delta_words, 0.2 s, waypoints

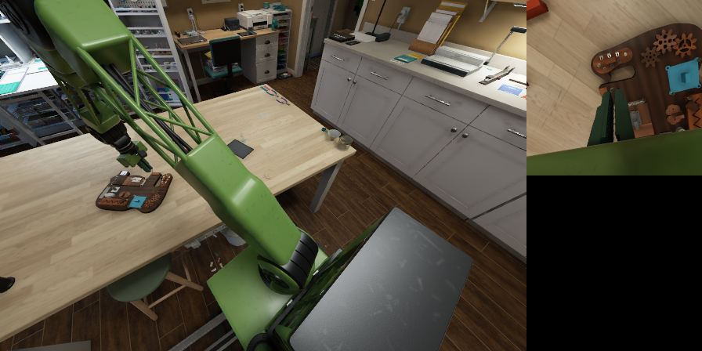R -533 641 542, 19 98 -2, -13 1 -99, 6. Base. Camera 710, 0 78 63, 100 0 0

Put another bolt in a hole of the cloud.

R right 0 tipaway 0 close 6 B510551511
